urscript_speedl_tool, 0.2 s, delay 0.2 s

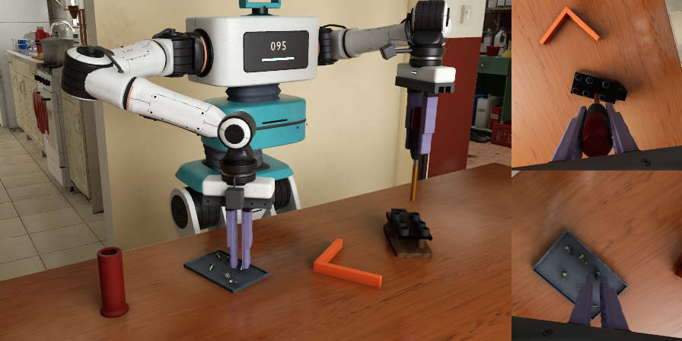R -31 454 908, 1 100 0, 98 -1 -18, 12. L 339 260 1049, 0 100 0, -34 0 94, 32. Base. Camera 480, 0 29 96, 100 0 0

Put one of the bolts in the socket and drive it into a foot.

speedl(in_tool([0.000, 0.000, 0.017, 0.00, 0.00, 0.00]), a=5) # right
rq_move(232) # right
speedl(in_tool([0.000, 0.000, 0.000, 0.00, 0.00, 0.00]), a=5) # left
rq_move(211) # left
set_base([0.000, 0.000, 0.00])
